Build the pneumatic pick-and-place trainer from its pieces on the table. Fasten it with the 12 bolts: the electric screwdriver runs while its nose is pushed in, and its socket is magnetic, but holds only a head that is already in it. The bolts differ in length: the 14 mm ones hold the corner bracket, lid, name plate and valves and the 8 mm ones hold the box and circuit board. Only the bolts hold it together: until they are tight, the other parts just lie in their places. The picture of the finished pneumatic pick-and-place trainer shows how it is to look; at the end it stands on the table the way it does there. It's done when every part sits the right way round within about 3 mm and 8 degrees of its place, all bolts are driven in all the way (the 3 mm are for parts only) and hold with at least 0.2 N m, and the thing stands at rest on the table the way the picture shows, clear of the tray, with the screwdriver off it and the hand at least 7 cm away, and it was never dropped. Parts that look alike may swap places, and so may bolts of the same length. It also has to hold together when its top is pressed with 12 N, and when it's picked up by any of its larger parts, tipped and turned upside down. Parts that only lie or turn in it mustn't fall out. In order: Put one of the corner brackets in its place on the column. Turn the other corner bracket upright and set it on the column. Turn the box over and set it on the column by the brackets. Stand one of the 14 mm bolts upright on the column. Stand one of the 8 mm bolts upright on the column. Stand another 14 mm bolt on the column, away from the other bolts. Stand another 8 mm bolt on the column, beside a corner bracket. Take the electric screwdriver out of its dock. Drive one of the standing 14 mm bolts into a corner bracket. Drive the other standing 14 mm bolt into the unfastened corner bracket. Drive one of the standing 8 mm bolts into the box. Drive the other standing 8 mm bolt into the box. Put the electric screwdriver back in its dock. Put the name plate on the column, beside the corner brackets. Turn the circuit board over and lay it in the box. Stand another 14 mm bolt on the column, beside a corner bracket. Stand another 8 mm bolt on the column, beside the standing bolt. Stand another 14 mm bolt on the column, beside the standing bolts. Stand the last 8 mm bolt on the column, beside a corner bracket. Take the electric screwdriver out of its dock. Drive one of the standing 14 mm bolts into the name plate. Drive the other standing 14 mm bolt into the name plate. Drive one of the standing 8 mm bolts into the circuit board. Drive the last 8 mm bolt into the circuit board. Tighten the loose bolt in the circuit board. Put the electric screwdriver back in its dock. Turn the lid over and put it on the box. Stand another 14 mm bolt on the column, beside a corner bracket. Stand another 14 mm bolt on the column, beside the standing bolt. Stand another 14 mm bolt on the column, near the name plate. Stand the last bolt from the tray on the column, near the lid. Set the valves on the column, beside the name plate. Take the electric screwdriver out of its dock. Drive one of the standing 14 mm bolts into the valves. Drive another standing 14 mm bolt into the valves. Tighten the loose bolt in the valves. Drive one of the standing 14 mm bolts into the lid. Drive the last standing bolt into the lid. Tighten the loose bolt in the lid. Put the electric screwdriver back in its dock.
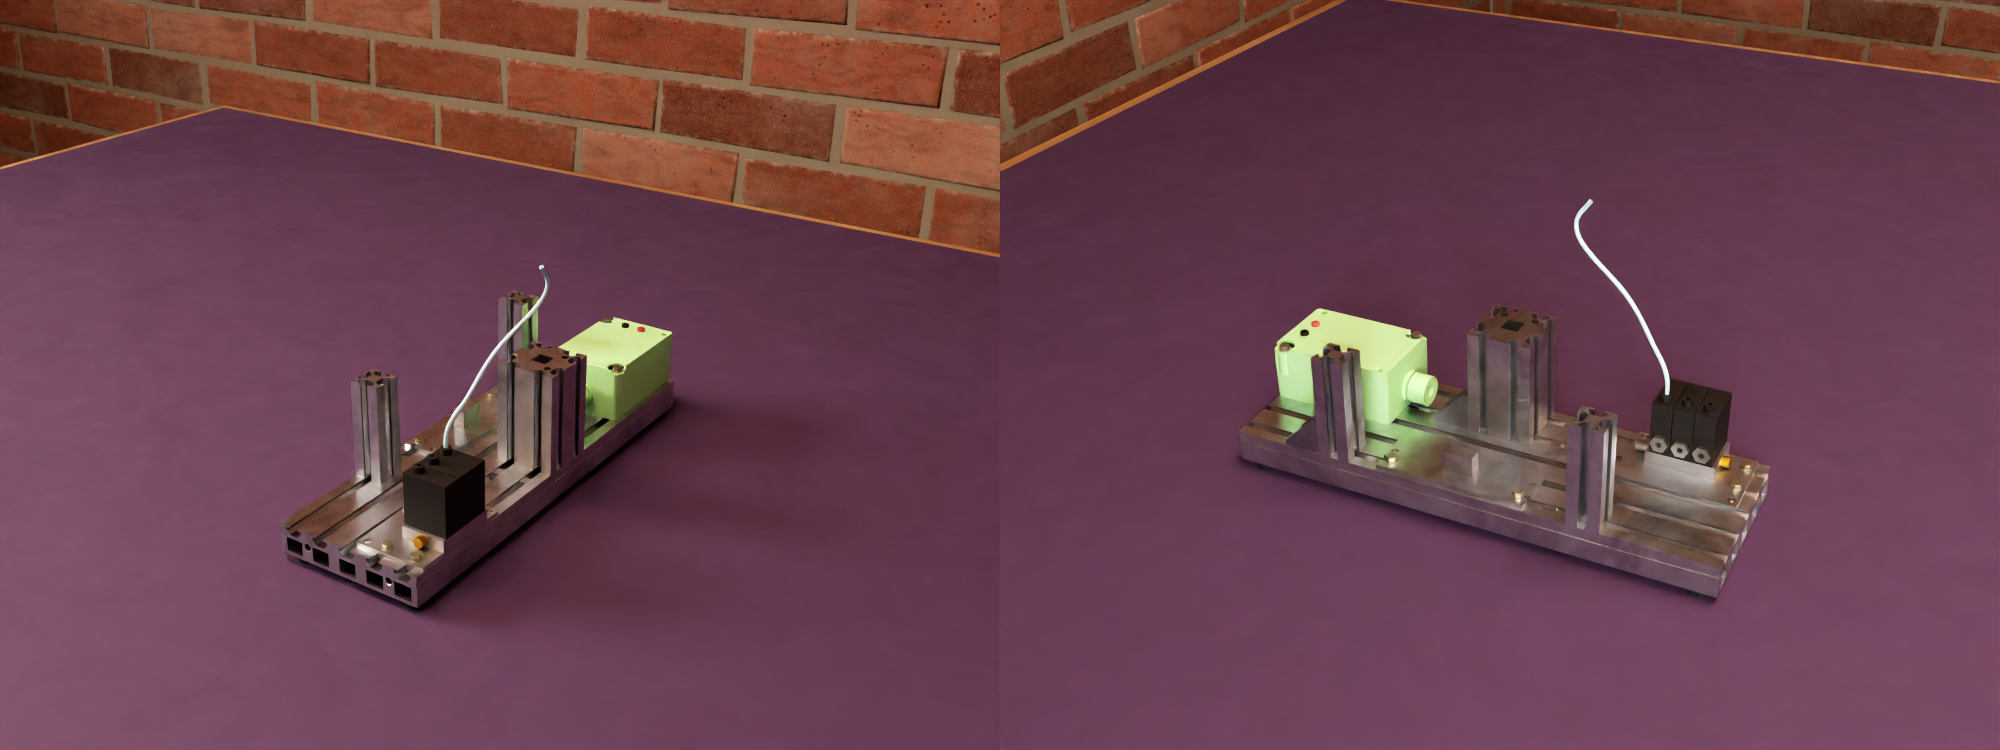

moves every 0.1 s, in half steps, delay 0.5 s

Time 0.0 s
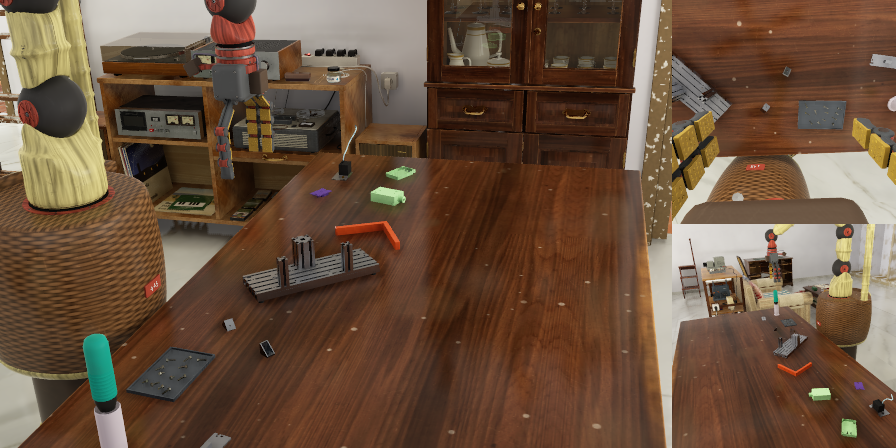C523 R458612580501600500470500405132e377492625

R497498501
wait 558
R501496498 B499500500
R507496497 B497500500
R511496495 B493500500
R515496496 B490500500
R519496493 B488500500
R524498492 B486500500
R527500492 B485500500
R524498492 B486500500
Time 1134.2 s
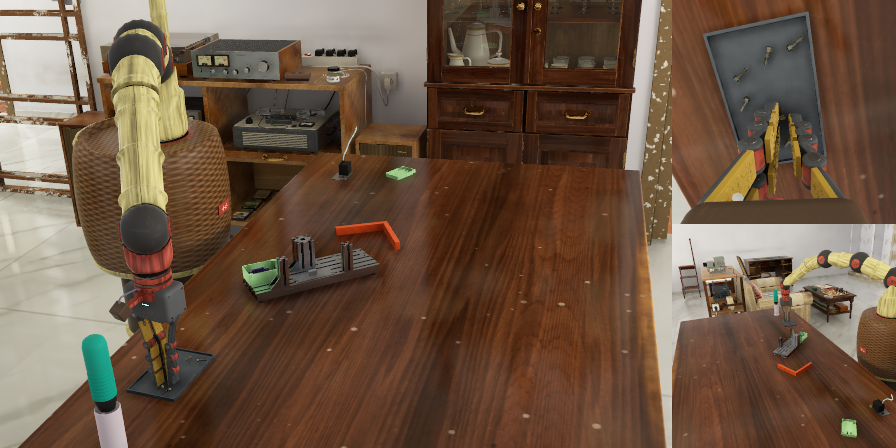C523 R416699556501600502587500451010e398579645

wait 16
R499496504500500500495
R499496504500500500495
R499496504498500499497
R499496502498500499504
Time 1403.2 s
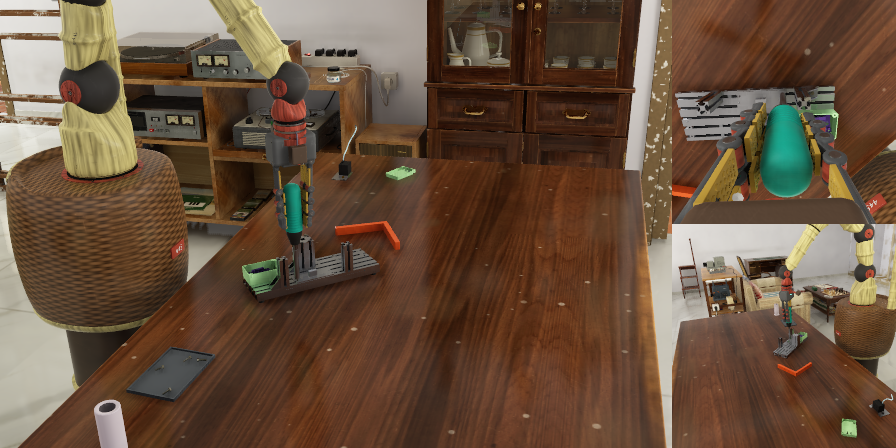C523 R473660636498600499409498458036e408514665

hold
hold
hold
hold
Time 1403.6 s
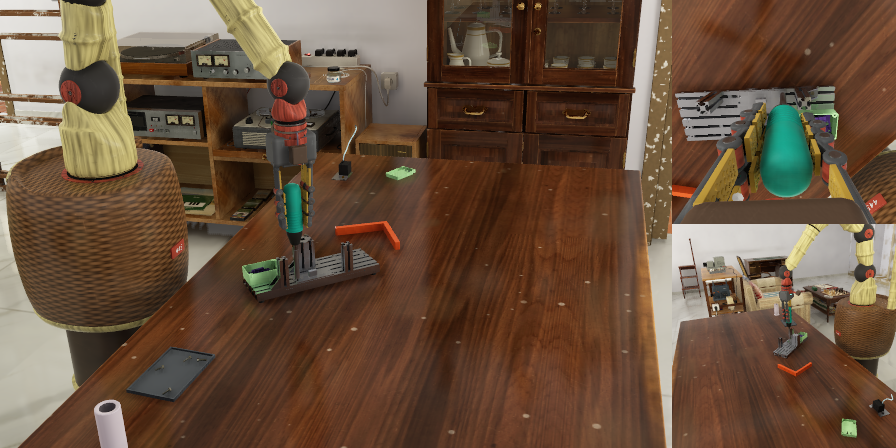C523 R473660636498600499409498458036e408514665

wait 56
R497498501
R497504501
R497506501
R496506499
R497506498
R496506499
R497506501
R497506501
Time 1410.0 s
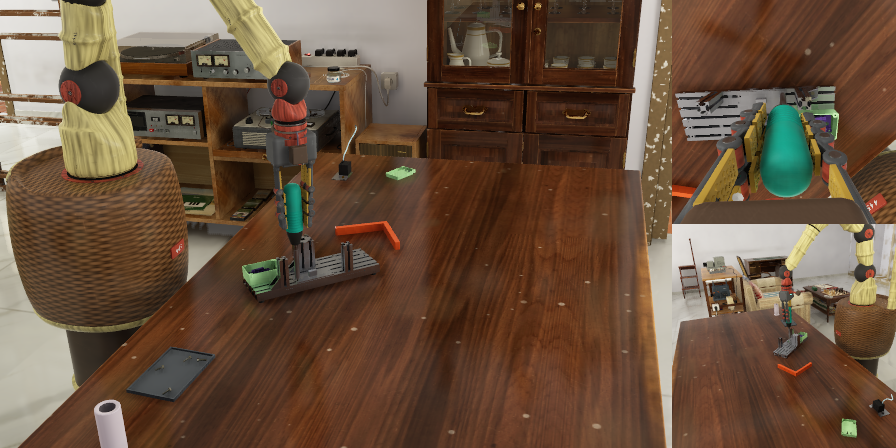C523 R473661636498600499409498458036e409514665

R496508499
hold
hold
R496508499
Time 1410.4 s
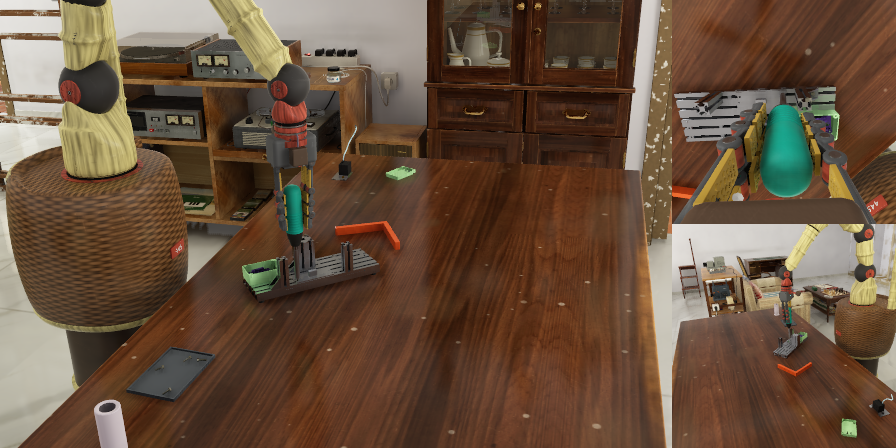C523 R473661636498600499409498458036e409514665

hold
hold
hold
hold
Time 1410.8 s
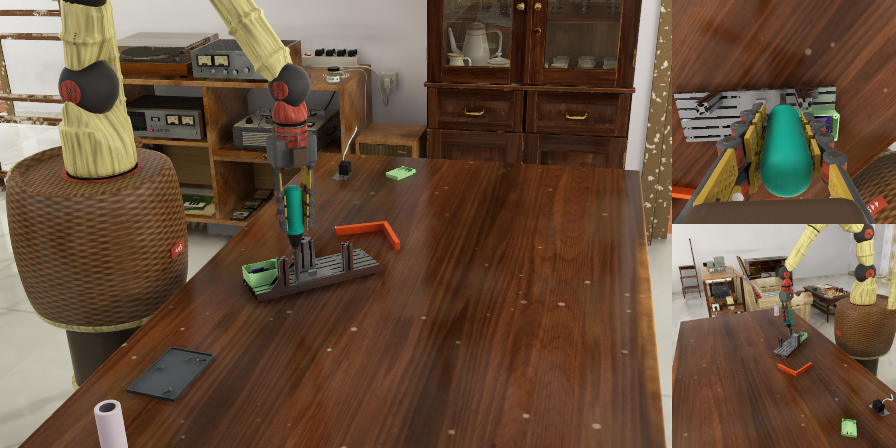C523 R473661636498600499409498458036e409514665

hold
hold
hold
hold
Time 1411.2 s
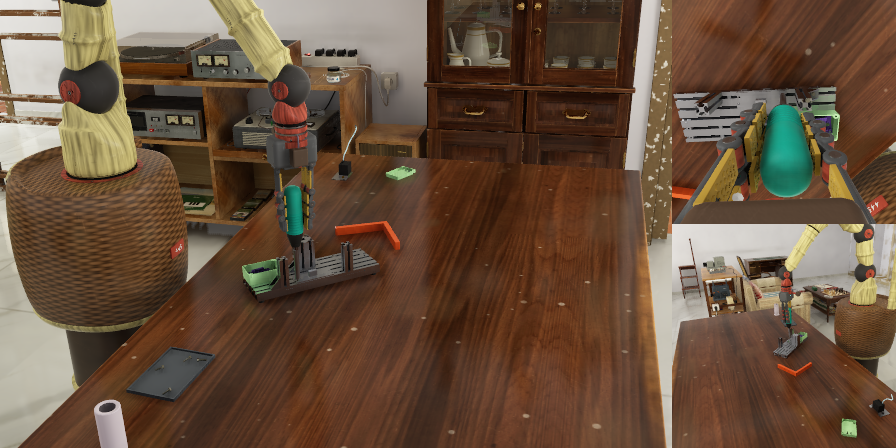C523 R473662636498600499409498458036e410515665

hold
R496508499
hold
hold
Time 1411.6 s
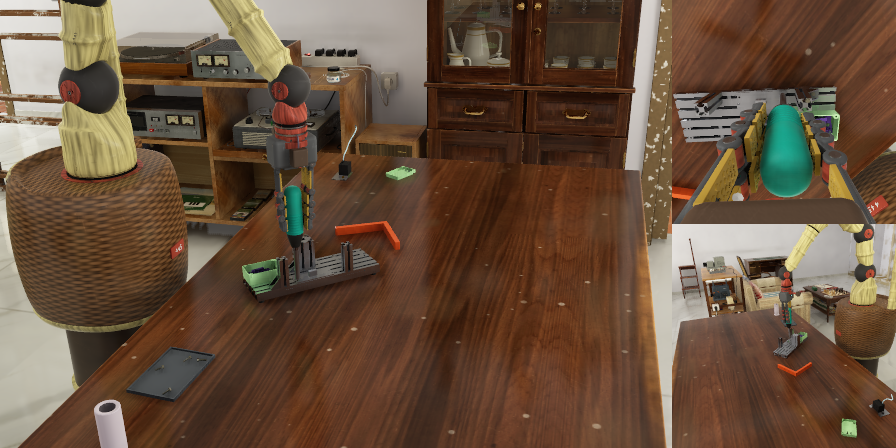C523 R473662636498600499409498458036e410515665

hold
R496508499
hold
hold
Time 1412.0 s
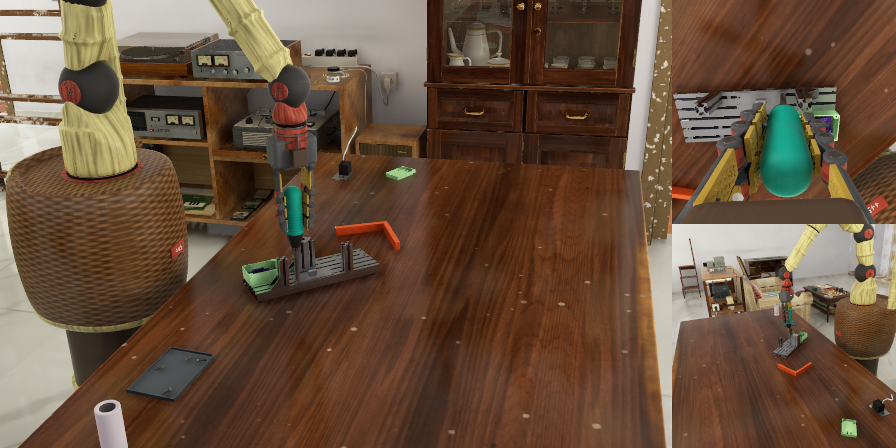C523 R473662636498600499409498458036e410515664

hold
hold
hold
hold
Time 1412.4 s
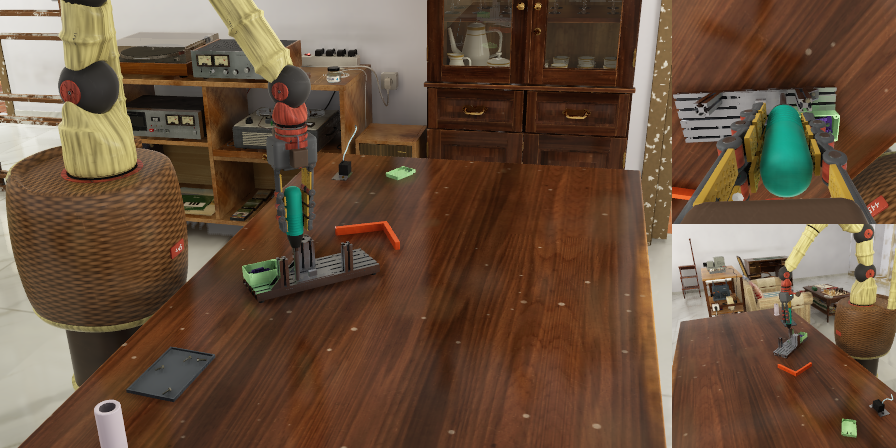C523 R473662636498600499409498458036e410515664

hold
hold
hold
R496508499
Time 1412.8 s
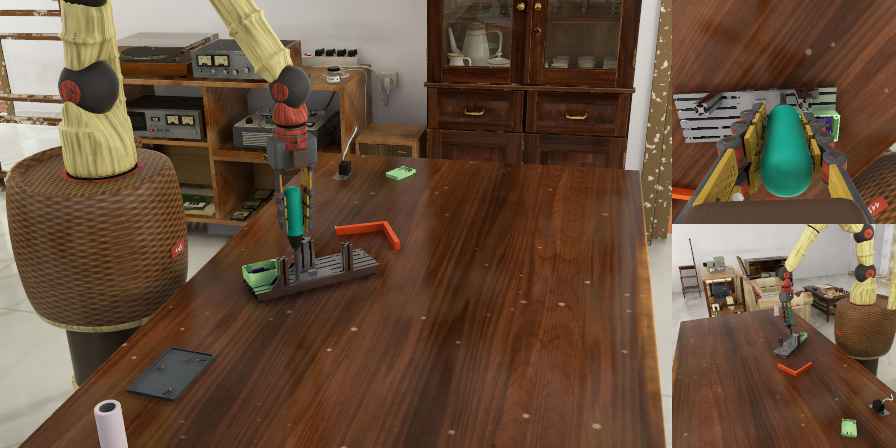C523 R473662636498600499409498458036e410515664

hold
hold
R496508499
hold
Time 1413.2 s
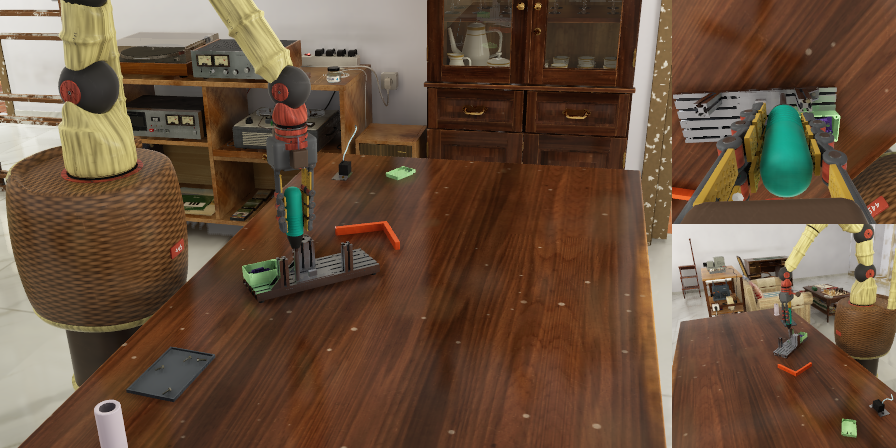C523 R473662636498600499409498458036e410515664

hold
R496508499
hold
R496508499
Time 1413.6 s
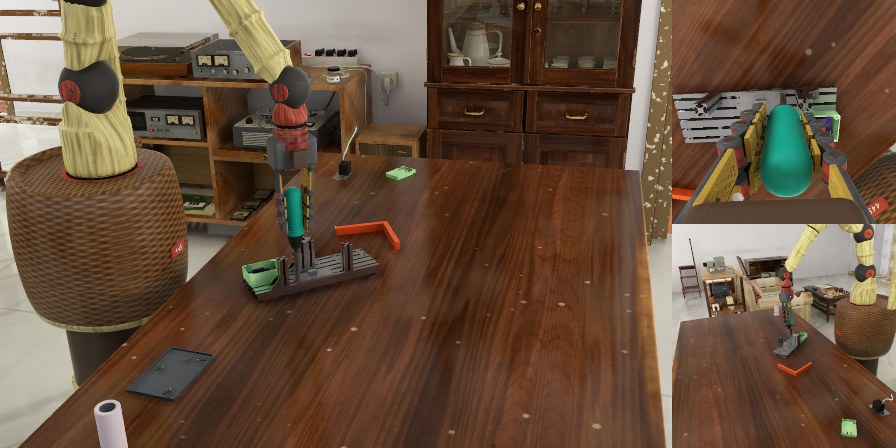C523 R473662636498600499409498458036e410515664

hold
hold
R496508499
hold
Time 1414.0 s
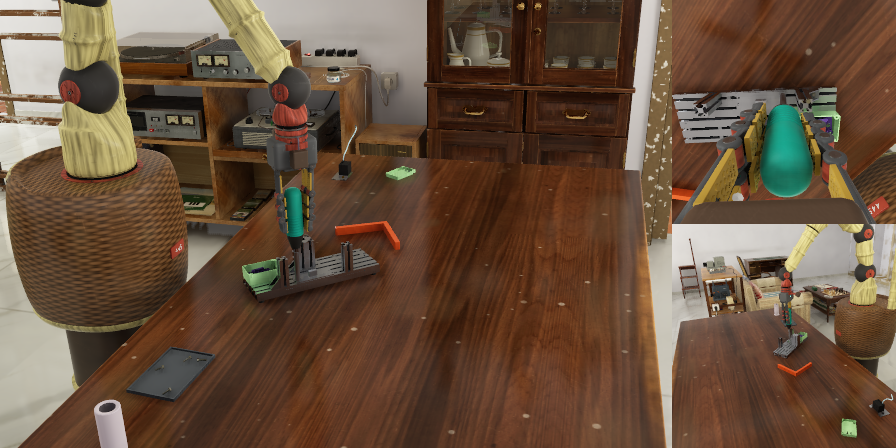C523 R473663636498600499409498458036e410515664

R496510499
hold
R496508499
hold
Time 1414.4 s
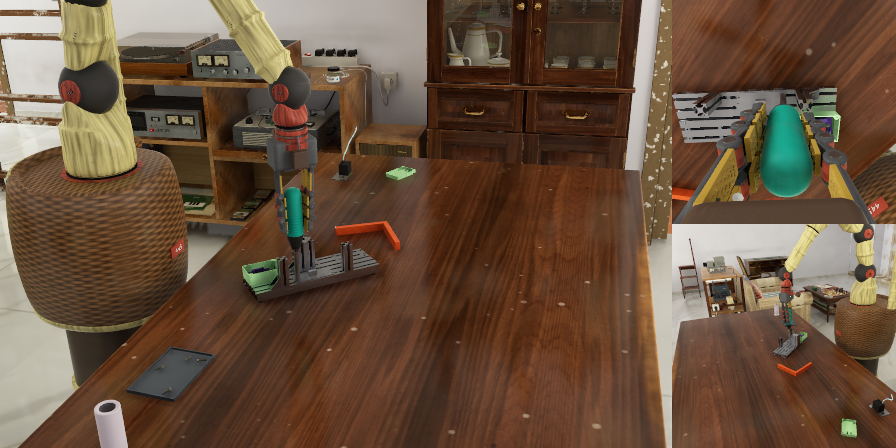C523 R473663636498600499410498457036e410515664

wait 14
R496502499
R493480500
R492456502
R490440508502500497500
R492428519504500493500
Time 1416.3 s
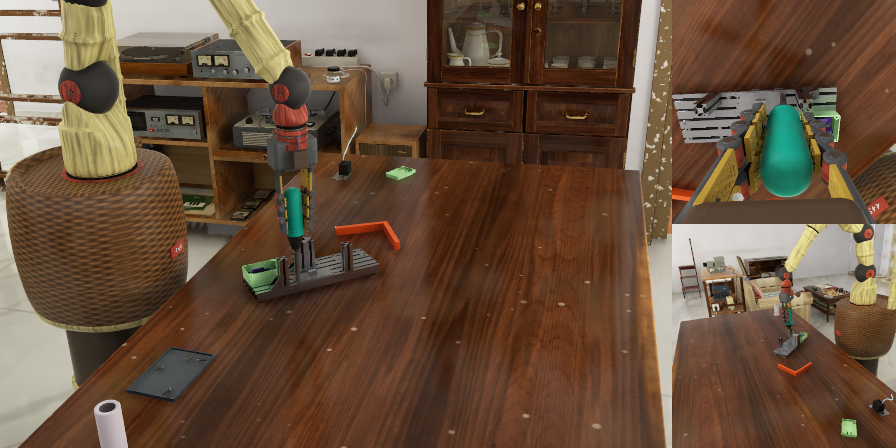C523 R473663636498600499409497458036e410515664

R488426536508500488500
R484426549510500488500
R482438556510500488500
R484458554509500489500
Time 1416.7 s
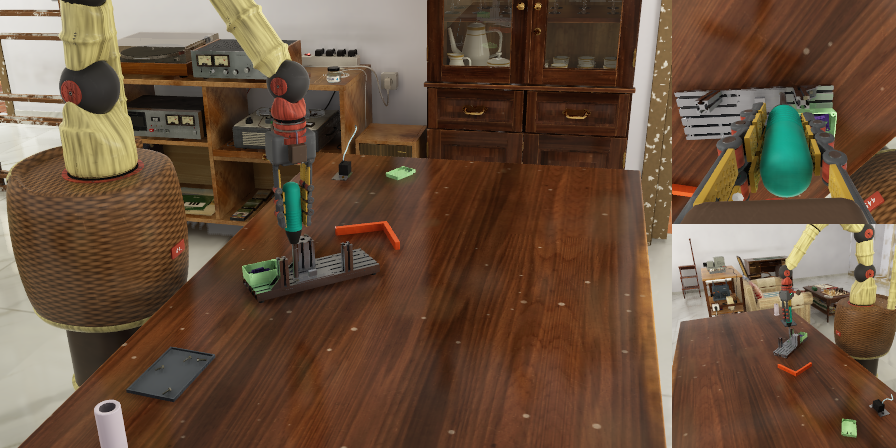C523 R472654637499600500409499458036e405511667

R485486548507500493500
R489506538505500496500
R492520526
R496522514503500499500
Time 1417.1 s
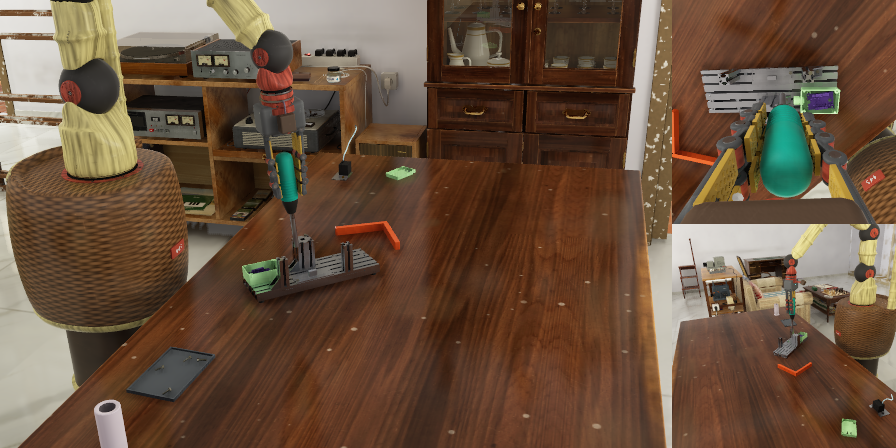C523 R469642647508600505409510459036e392504673

R495512504
R496500499
hold
hold
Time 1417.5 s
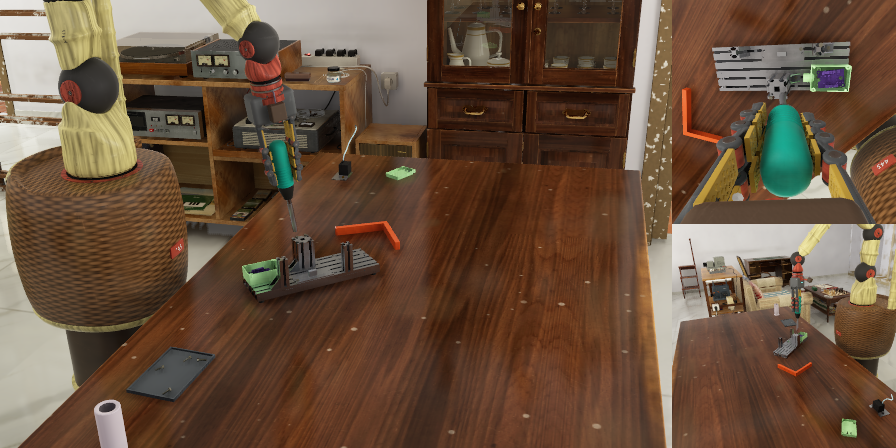C523 R467643653511599508410513459036e388503676

hold
hold
R498496499
hold
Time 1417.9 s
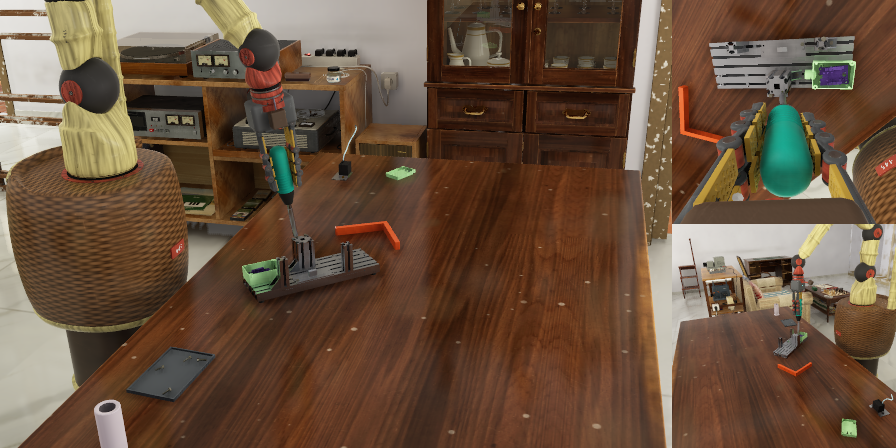C523 R467645654511599508410513459036e389503676

hold
hold
hold
hold
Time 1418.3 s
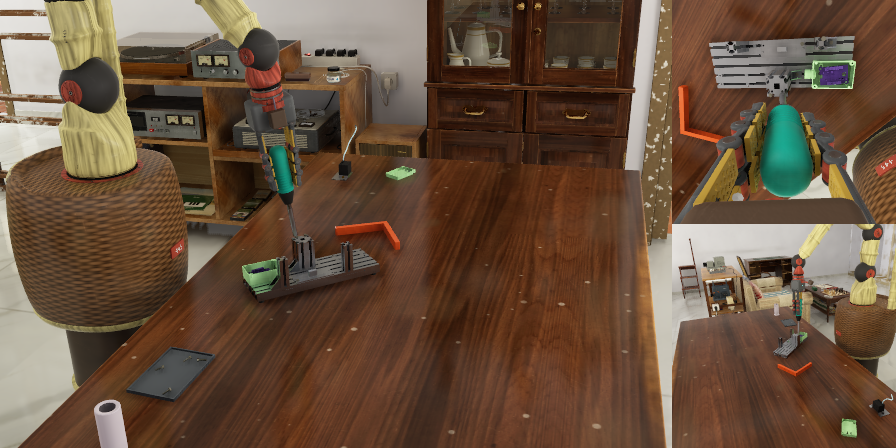C523 R467645654511599508410513459036e389503675

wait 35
R502494501
R502496501
hold
R498498499
hold
R497498498
R497498498
R498498499
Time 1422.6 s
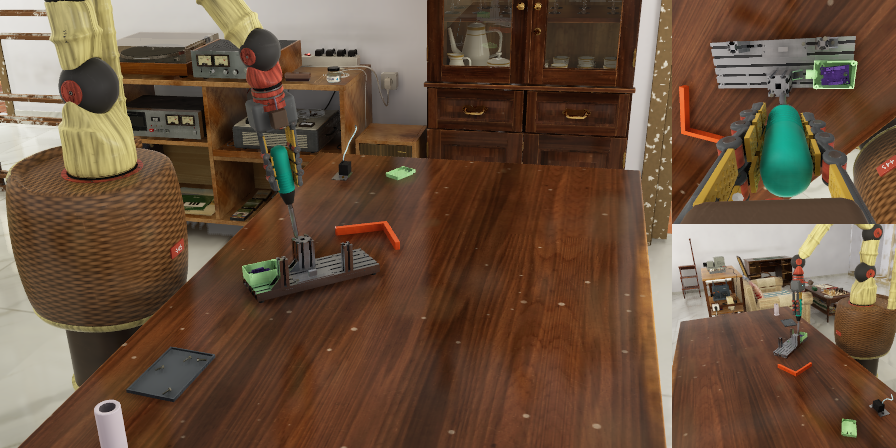C523 R468646655510599508410513459036e390503675

R498498499
R498494499
hold
hold
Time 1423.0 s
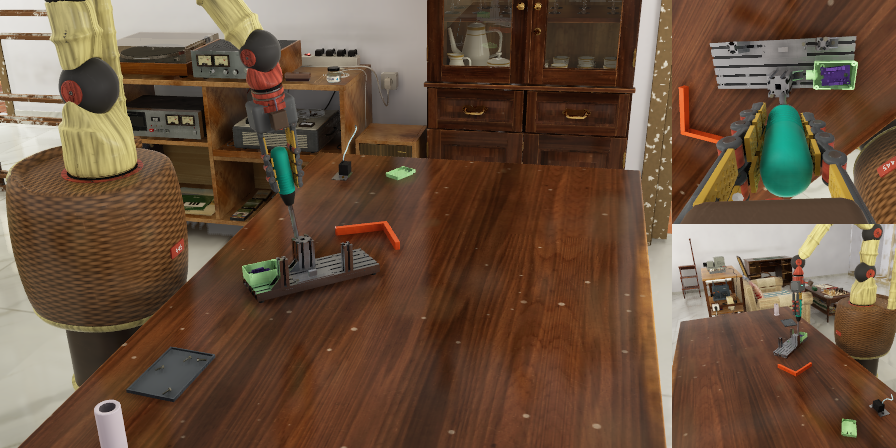C523 R468646654511599509410513459036e390504675

hold
hold
hold
hold
hold
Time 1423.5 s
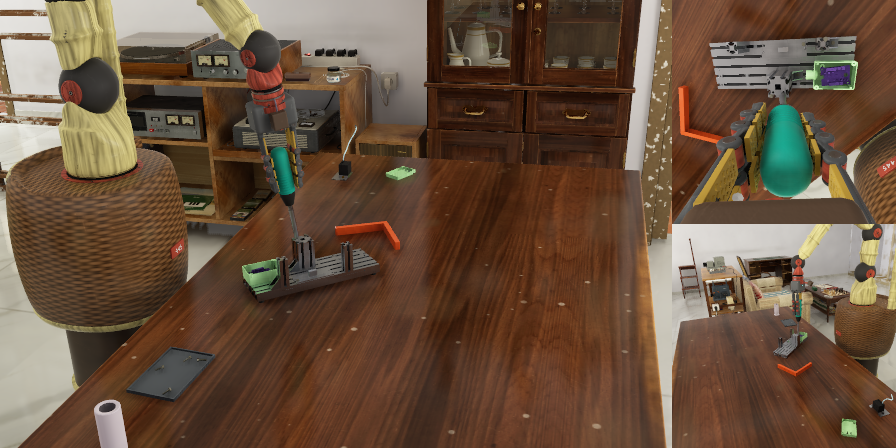C523 R468646654511599509410513459036e390504675

hold
hold
hold
hold
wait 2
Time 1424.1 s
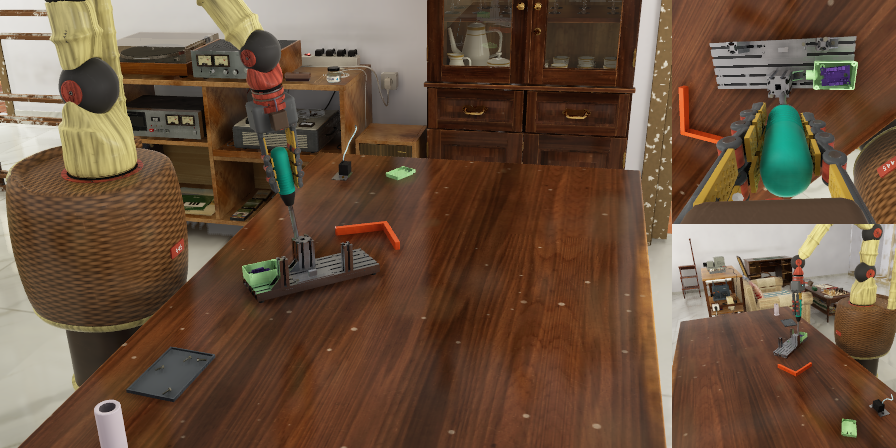C523 R468646654511599508410513459036e390504675

hold
hold
hold
hold
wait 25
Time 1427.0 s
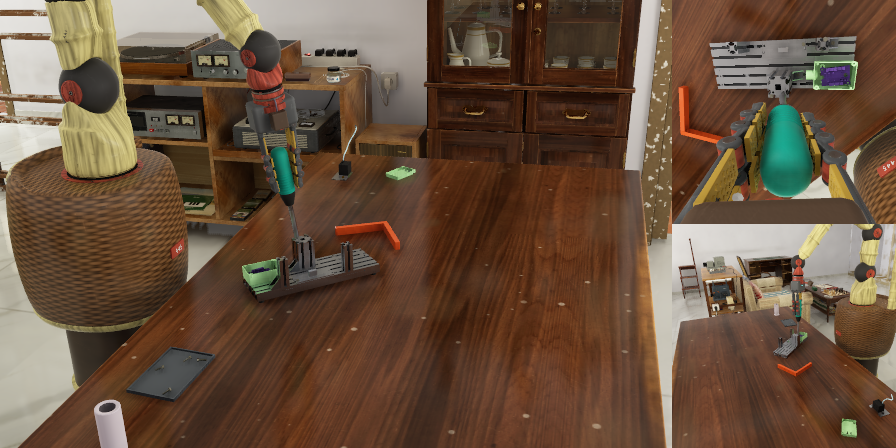C523 R468646654511599508410513459036e390504675

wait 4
R498496499499500497500
R499498502
hold
R502498501
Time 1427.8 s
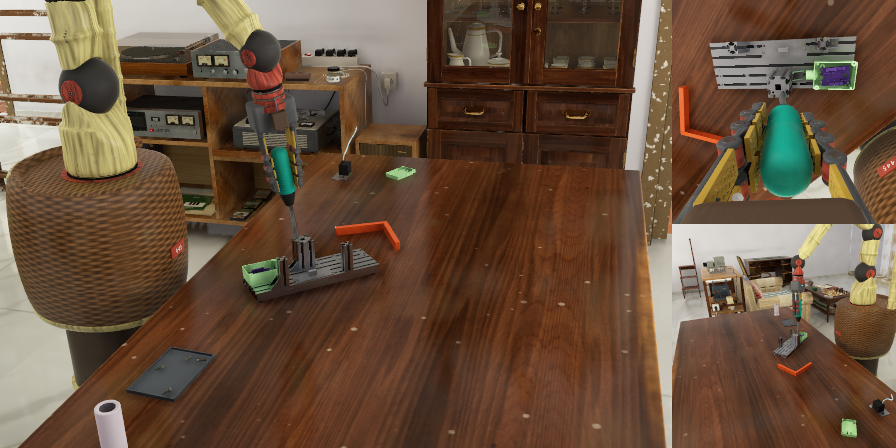C523 R468646654511599508410513459036e390504675

R508496506495500504500
R517496511491500511500
R522496517487500516500
R522498517487500516500
R514498512490486508500
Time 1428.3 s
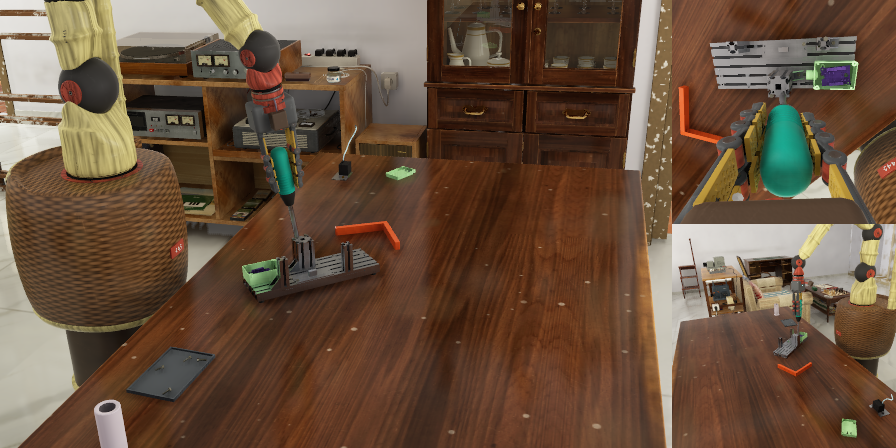C523 R468646655511599508410513459036e390504675

R504500505497470501500
R497498501501460496500
R498496499501460496500
R498496499499460497500
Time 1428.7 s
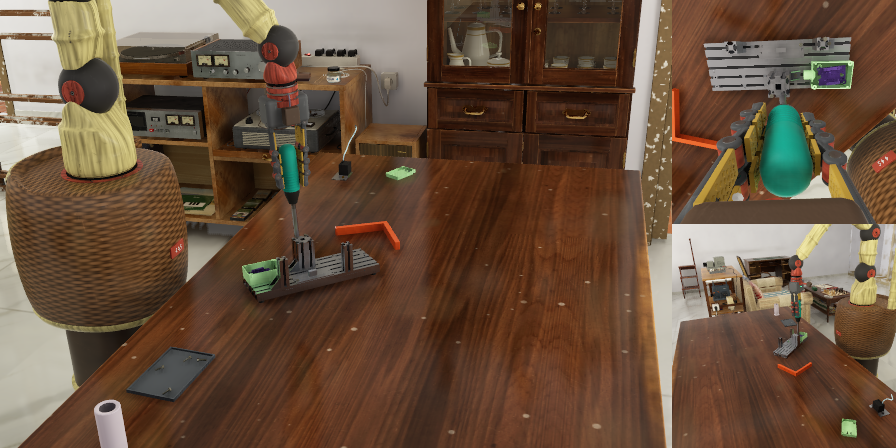C523 R472646658499600500409499458036e398505677

R500498500499458497500
R500498500501458498500
R500498500499460497500
R498496499499460497500
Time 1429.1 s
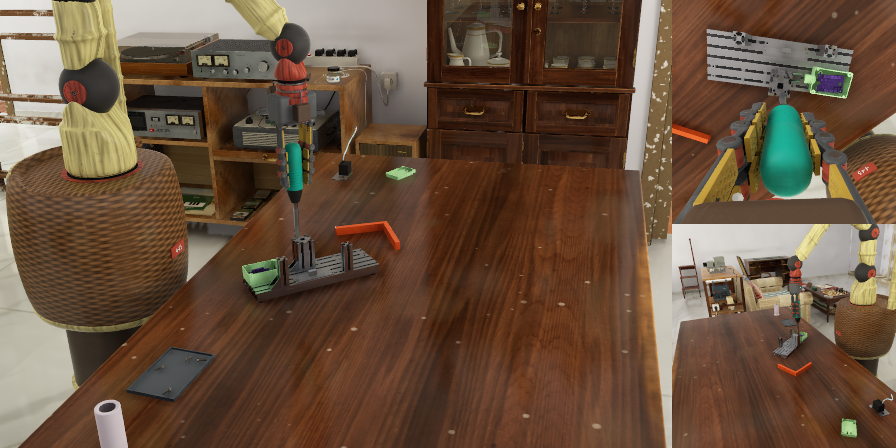C523 R473646659498600498424498435036e398505678

R498496499499458497500
R498496499501458498500
R498496499501460498500
R498496499499460497500
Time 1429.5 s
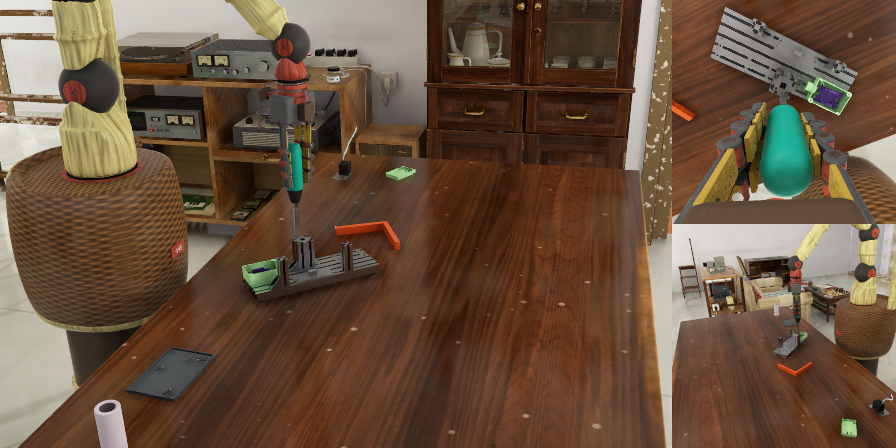C523 R473646659499600498446498416036e399505678

R498496499499460497500
R497496501499460497500
R498498499499460497500
R500498500501460498500
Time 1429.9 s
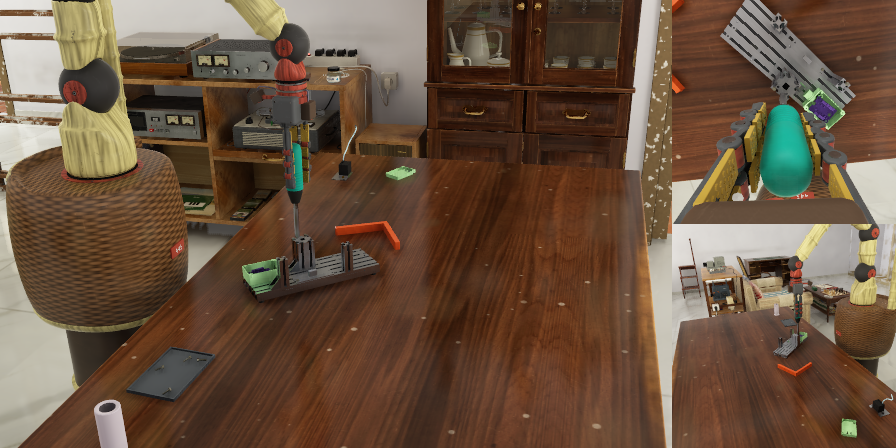C523 R473646660499600498470498405036e399505678

R500498500501460498500
R497498501499458497500
R497498501499460497500
R497496501499474497500
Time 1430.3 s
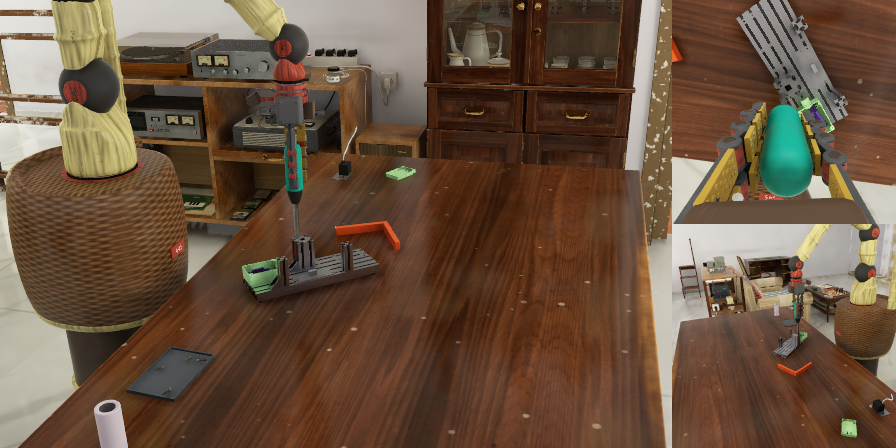C523 R472646660500600498502498400036e398505678

R498496499
hold
hold
hold
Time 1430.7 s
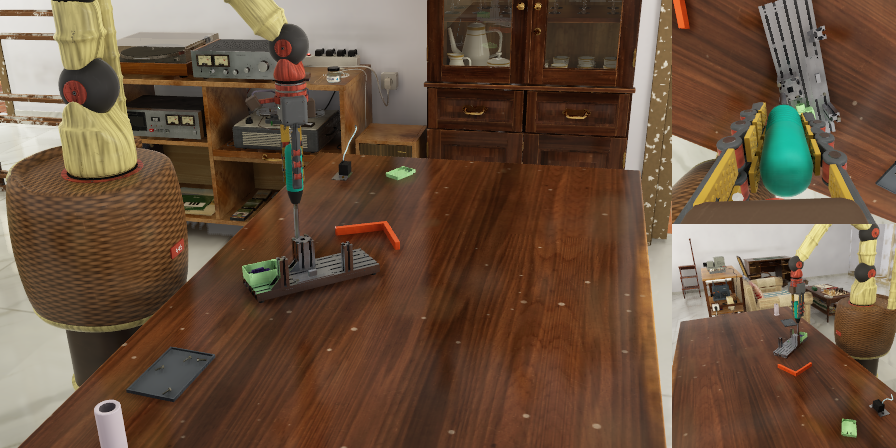C523 R472646660501600499527498404036e398505678

hold
hold
hold
hold
hold
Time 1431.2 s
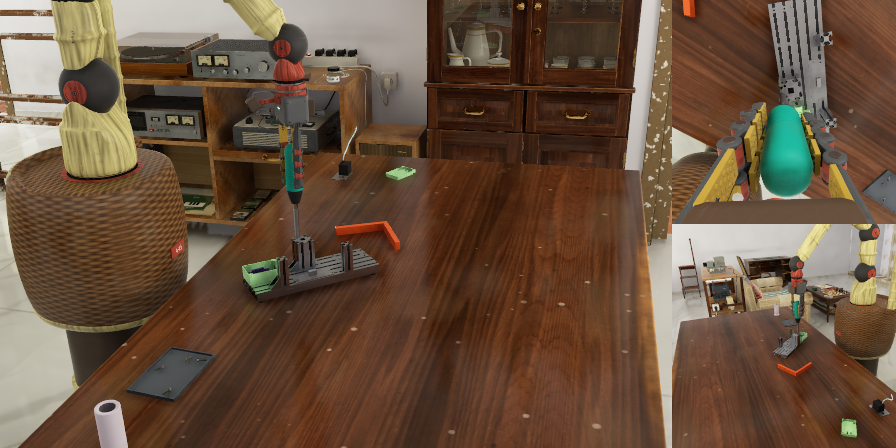C523 R472646660501600499531499405036e398505678

hold
R499490497
R499478497
R499466497
R497460501
R497462498
R499468494
R509474487502516501500
R518478481502540501500
R525484473500558500500
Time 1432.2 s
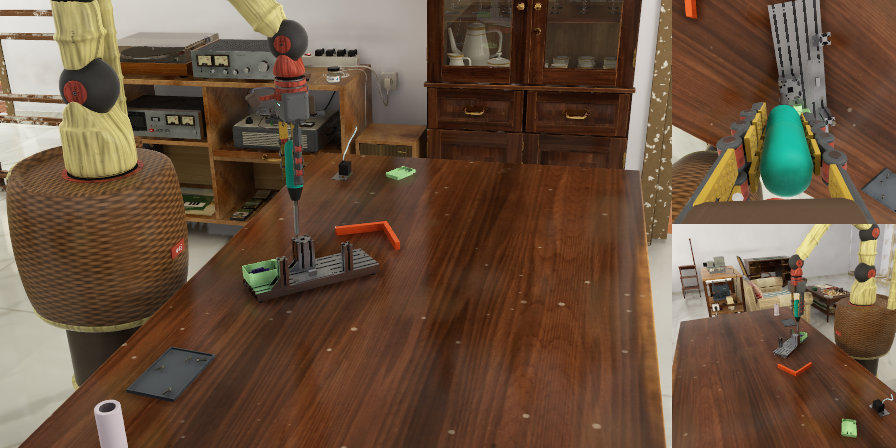C523 R472643660501600499531498405036e395503679

R529494471498568499500
R529504471498572499500
R529514471500574500500
R527522474501572498500
